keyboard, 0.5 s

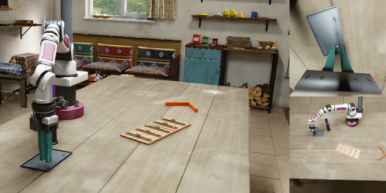R -283 451 968, 0 100 1, 81 0 -59, 16. Camera 1242, 1 25 97, 100 -4 0

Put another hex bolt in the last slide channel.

> a2 f5 w3 x1
